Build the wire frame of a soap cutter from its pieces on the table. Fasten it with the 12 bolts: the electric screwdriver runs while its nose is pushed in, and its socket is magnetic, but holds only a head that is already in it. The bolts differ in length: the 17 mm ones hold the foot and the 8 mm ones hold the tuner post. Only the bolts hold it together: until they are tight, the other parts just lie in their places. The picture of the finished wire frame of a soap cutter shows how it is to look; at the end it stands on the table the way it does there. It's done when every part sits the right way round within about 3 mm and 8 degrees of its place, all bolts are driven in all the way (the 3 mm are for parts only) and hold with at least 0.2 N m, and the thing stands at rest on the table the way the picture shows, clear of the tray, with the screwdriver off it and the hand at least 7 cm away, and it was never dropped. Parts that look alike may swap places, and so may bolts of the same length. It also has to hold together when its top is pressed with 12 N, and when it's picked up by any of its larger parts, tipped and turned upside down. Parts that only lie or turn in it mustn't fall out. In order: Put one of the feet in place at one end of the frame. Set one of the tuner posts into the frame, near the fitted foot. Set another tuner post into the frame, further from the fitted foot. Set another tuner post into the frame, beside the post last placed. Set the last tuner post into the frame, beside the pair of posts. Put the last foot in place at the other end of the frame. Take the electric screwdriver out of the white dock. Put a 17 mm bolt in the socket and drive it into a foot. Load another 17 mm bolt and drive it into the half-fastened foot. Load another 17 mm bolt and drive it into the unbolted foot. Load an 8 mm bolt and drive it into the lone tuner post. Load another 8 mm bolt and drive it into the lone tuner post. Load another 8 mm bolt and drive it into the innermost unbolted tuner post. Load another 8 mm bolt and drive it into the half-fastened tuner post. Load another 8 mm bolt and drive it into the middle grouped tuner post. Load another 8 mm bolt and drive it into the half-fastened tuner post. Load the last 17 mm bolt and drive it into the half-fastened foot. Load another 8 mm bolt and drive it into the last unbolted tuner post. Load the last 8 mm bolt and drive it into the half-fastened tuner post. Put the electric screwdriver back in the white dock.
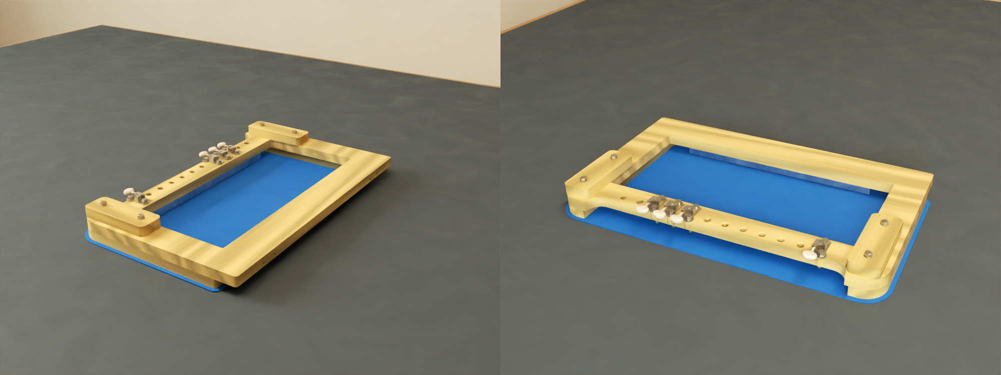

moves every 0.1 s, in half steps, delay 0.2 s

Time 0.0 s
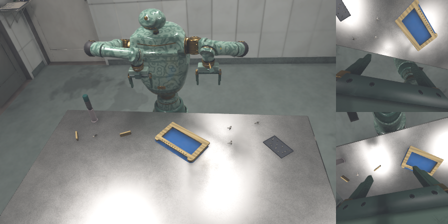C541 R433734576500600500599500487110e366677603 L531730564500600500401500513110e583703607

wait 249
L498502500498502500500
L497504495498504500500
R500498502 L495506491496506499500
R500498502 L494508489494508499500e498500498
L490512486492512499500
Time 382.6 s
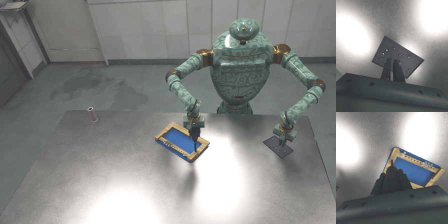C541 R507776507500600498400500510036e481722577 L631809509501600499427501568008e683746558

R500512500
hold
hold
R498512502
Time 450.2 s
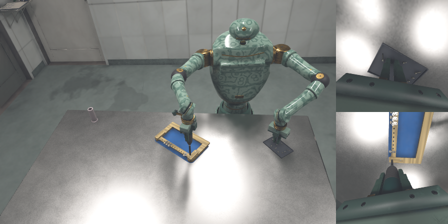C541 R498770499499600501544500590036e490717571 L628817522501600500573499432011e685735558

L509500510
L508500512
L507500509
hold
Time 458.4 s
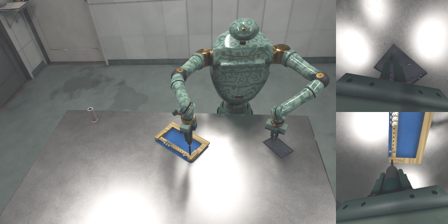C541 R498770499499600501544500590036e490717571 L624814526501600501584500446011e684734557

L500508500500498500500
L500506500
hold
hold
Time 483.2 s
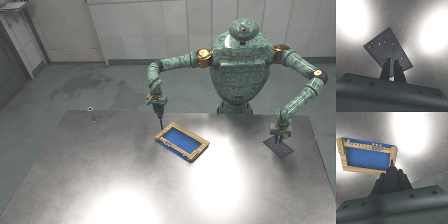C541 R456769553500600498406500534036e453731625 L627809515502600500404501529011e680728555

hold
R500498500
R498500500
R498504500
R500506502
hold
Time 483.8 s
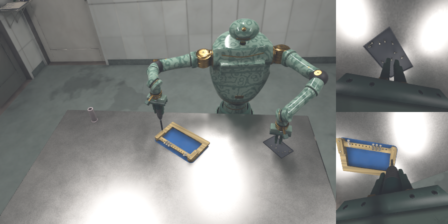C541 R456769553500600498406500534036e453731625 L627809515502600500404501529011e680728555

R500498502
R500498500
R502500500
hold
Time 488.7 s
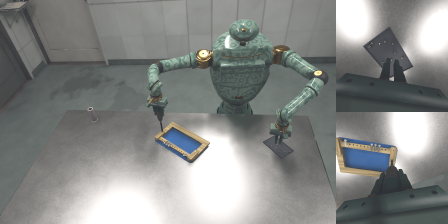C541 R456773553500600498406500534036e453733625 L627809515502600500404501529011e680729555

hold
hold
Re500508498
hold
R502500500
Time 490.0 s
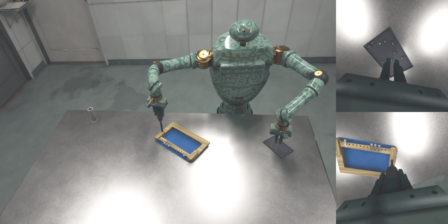C541 R456774553499600498406500534036e453734625 L627809515501600500404501529011e681729555

R500508500
R500510500
hold
hold
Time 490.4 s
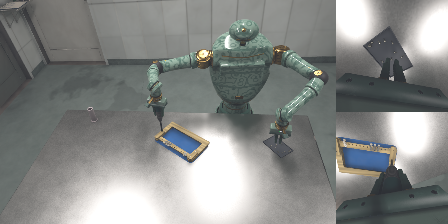C541 R456774553499600498406500534036e453734625 L627809515501600500404501529011e681729555

R500510500
hold
hold
R500510500
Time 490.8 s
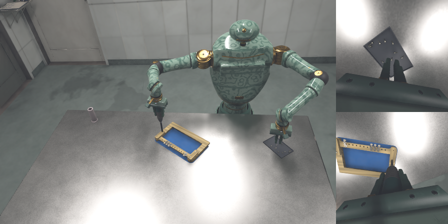C541 R456774553499600498406500534036e453734625 L627809515501600500404501529011e681729555

hold
R500510500
hold
R500510500
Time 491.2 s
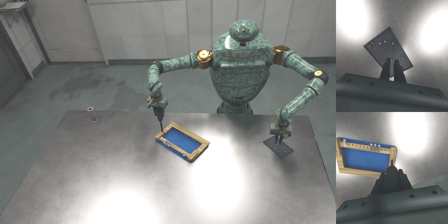C541 R456775553499600498406500534036e453734626 L627809515501600500404501529011e681729555

hold
R500510500
R500512500
hold
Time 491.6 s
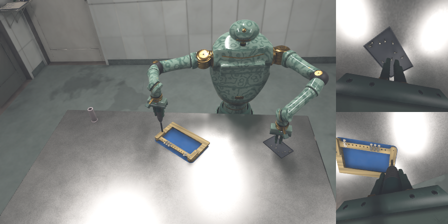C541 R456775553499600498406500534036e453734626 L627809515501600500404501529011e681729555

R500510500
hold
R500510500
hold
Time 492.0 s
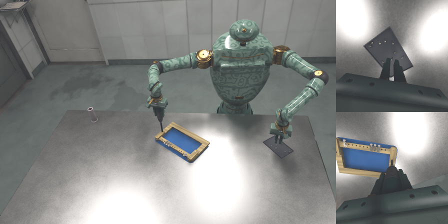C541 R456775553499600498406500534036e453734626 L627809515501600500404501529011e681729555

R500510500
R500512500
hold
R500510500
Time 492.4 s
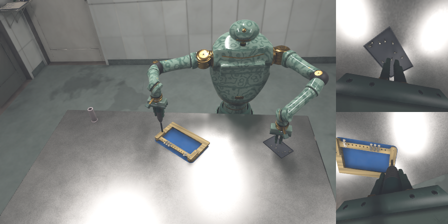C541 R456775553499600498406500534036e453734626 L627809515501600500404501529011e681729555

hold
R500510500
hold
R500510500
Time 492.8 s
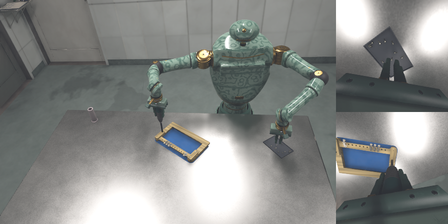C541 R456775553499600498406500534036e453734626 L627809515501600500404501529011e681729555

R500512500
hold
R500510500
hold
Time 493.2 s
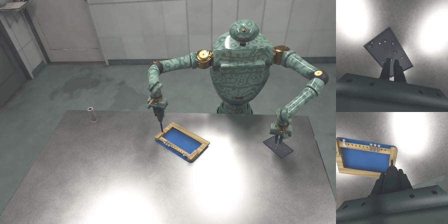C541 R456775553499600498406500534036e453734626 L627809515501600500404501529011e681729555

R500510500
hold
R500510500
hold
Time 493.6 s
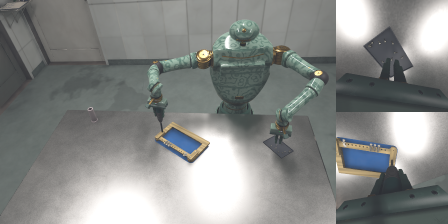C541 R456776553499600498406500534036e453734626 L627809515501600500404501529011e681729555

R500512500
hold
R500510500
hold
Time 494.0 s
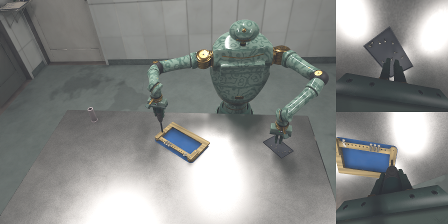C541 R456776553499600498406500534036e453734626 L627809515501600500404501529011e681729555

hold
hold
hold
hold
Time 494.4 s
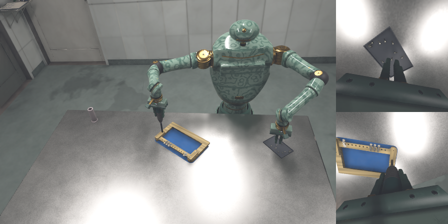C541 R456776553499600498406500534036e453734626 L627809515501600500404501529011e681729555

Re502514498
R500508500
R500488500
R500462500
R500462500
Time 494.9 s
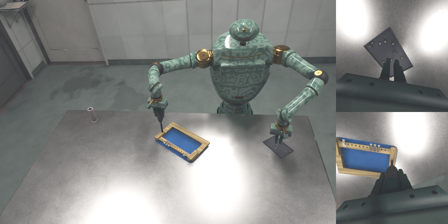C541 R456776553499600498406500534036e454736625 L627809515501600500404501529011e680728555

R502472502
hold
hold
hold
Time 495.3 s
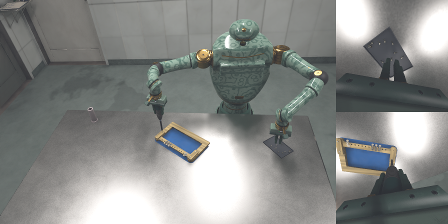C541 R456770553500600498406500534036e454735624 L627809515502600500404501529011e680729555

hold
hold
hold
hold
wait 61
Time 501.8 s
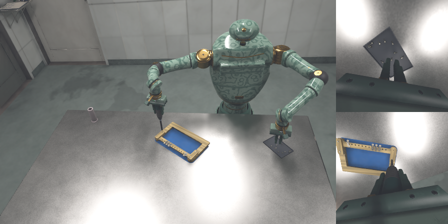C541 R456770553500600498406500534036e454735624 L627809515502600500404501529011e680729555

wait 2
L502502502
L501508504
L501516504500498502500
L500520502
L502522502500498500500
L502524502498498500500
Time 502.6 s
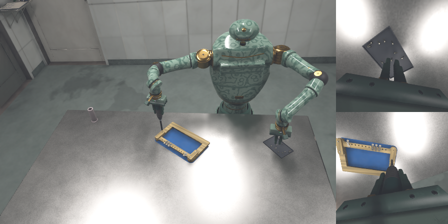C541 R456770553500600498406500534036e454735624 L627811515501600500404501528011e681730555

L501522504
L499514504500498500500
L500508500
L500504500
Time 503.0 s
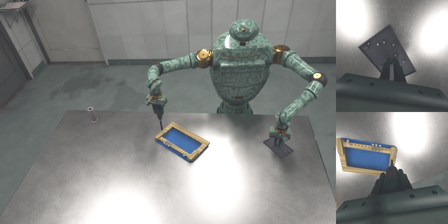C541 R456770553500600498406500534036e454735624 L627816516501600500404501527011e680733555

L500502500
hold
hold
hold
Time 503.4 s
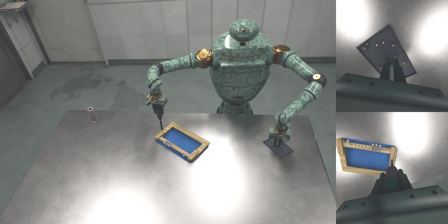C541 R456769553500600498406500534036e454735624 L627817515501600500404501526011e680734555

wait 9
L502500500500500500497
hold
L502502502500500500497
hold
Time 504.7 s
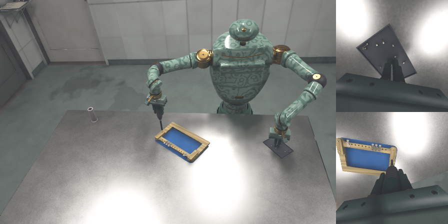C541 R456770553500600498406500534036e454735624 L627817515501600500404501527007e680734555

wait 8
L501500504
L501500506
L503500509
L503500509
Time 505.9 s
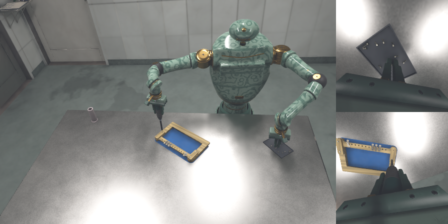C541 R456770553500600498406500534036e454735624 L627817516501600500404501526006e680734555

L503500509
L501498506
hold
L500498502
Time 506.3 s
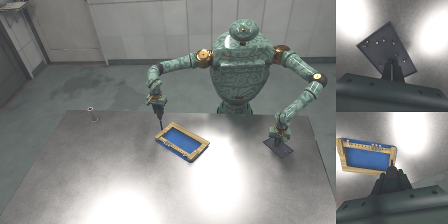C541 R456770553500600498406500534036e454735624 L627817517501600500404501527006e681733555

L500498502500500500505
hold
hold
hold
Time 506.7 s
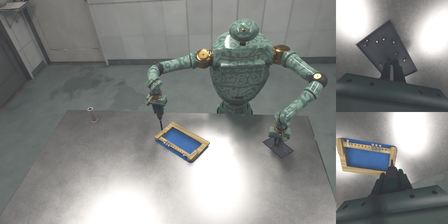C541 R456770553500600498406500534036e454735624 L627817517501600500404501526011e681733556

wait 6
L500500500
L500500498
L501500496
L499500496
L499500496
L499500496
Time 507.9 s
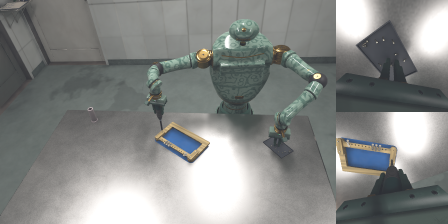C541 R456770553500600498406500534036e454735624 L627817517501600500404501527011e680733555

hold
hold
hold
L502500500498500500496
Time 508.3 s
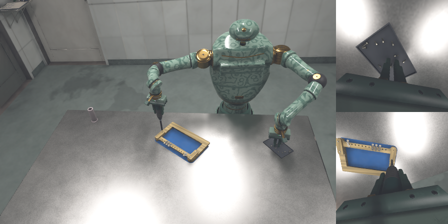C541 R456770553500600498406500534036e454735624 L627817516501600500404501527011e680734555

hold
L502500500500500500500
hold
hold
hold
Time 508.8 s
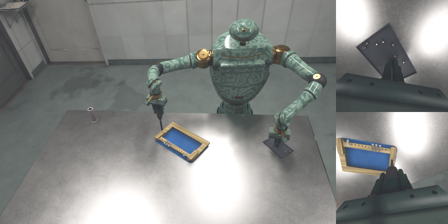C541 R456770553500600498406500534036e454735624 L627817516501600500404501527005e680734555

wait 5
L502500500500500500497
hold
hold
L500500502
hold
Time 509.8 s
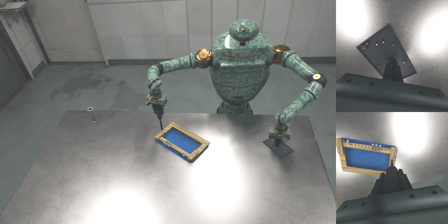C541 R456770553500600498406500534036e454735624 L627817516501600500404501527002e680734555

L500500502500500500504
hold
hold
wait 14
R502494500
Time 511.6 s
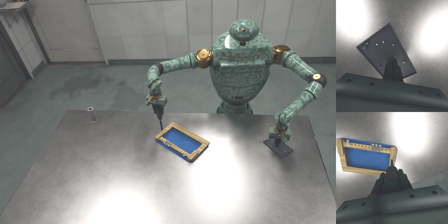C541 R456770553500600498406500534036e454735624 L627817516501600500404501527002e680734555

R500492500 L502496502
R500488502 L502490502
R502484502 L500482500
R506478503 L496476501500498502500
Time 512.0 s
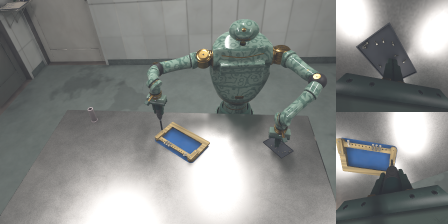C541 R456769553500600498406500534036e454735624 L627817516501600500404501527002e680733555

R510476502500500498500 L491474503502494502500
R525476498499500496500 L483474507506488503500
R543480495497502491500 L470478509509480508500
R568486493496502487500e501498492 L459484513514472511500
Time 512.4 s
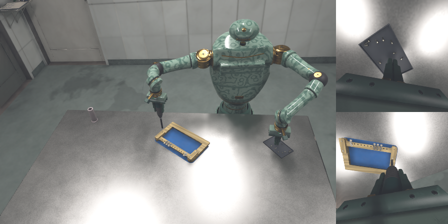C541 R457765553501600498406501534036e454734623 L625812516500600501403500523002e680731555

R589494491495502483500 L452490518518466511500
R601498489495502481500 L444492521520462512500
R610502486495502479500 L439492522522460512500
R614502485494502477500 L439490524523460510500
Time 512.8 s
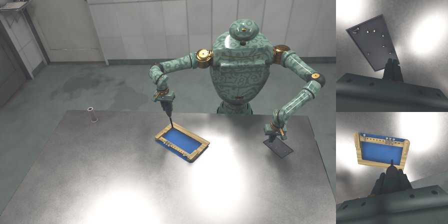C541 R473763551511599495407512535035e454735621 L616809519492599511400491501002e677732554

R614500485494502477500 L441490524525460508500
R616500485494502477500 L441490524525460508500
R616500485494500477500 L441490522527460507500
R616500487494500477500 L439490522530462505500
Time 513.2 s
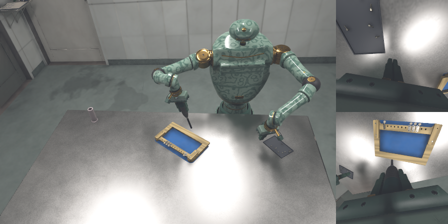C541 R497764547527596491411528536036e456741614 L603808524480595524406488469002e671736553

R615500489494502477500 L438490520530462505500
R613498489494502477500 L438492520530462503500
R612498489496502477500 L439492522530464501500
R599502489495502479500 L439490522533466499500
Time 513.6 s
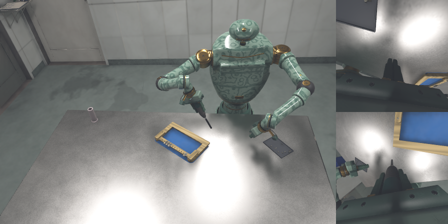C541 R522764545542590487417544536036e462751605 L589806528468587536420495441002e664741552

R583506488495502483500 L441492522533468499500
R561508490496500487500 L448490520529472499500
R542512493e525530482 L457492517525476498500
R525510496 L470492511518484499500
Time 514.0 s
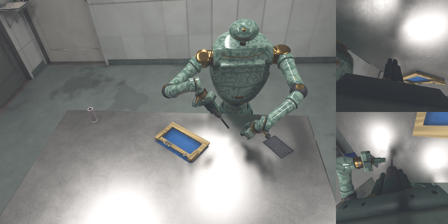C541 R542765542553583484424555535036e471760596 L576804532458578547437512423002e656746551

R513508498500500498500 L482496509512490500500
R506502499 L491496507
hold
L500498500500500500500
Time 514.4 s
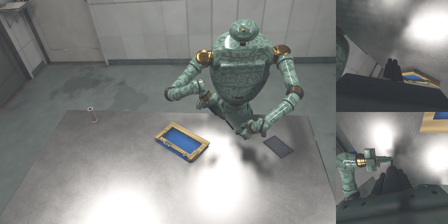C541 R546768541555582484426557535036e475765593 L570803534453572551446522419002e652749552

hold
hold
hold
hold
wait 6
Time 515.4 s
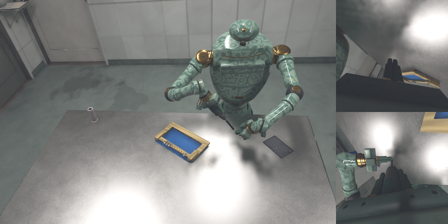C541 R546768541555582484426557535036e475765593 L570803534453572551446522419002e651749552

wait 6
R502500502
R504504499
R507506497
R506504499
R504502501
R502500500 L500496502
